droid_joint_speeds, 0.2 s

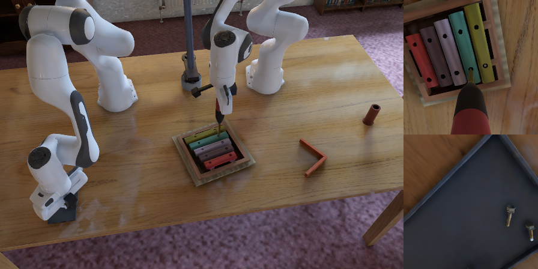R joints -19 33 0 124 0 23 -66, 585 -539 27, 0 1 -100, -73 69 0, 11. L joints 31 -11 12 146 3 44 -49, 379 59 236, 0 0 -100, -100 0 0, 35. Camera 1261 -161 1137, -63 11 -77, 16 99 0

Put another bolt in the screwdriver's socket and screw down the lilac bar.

[0.00, 0.09, 0.00, -0.03, 0.00, -0.07, 0.00, 0.86, 0.00, 0.07, 0.01, 0.02, -0.01, -0.09, 0.02, 0.68]
